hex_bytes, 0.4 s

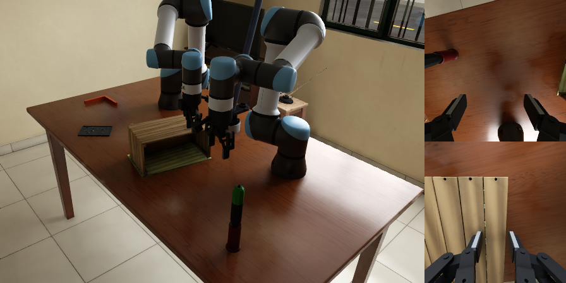R -53 696 1360, 1 100 1, 50 0 -86, 40. L 48 615 1042, 1 100 1, -50 0 87, 84. Camera 1638, 2 49 87, 100 -4 0

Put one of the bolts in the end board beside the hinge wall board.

7A47F975B800800800647800800800800800800056
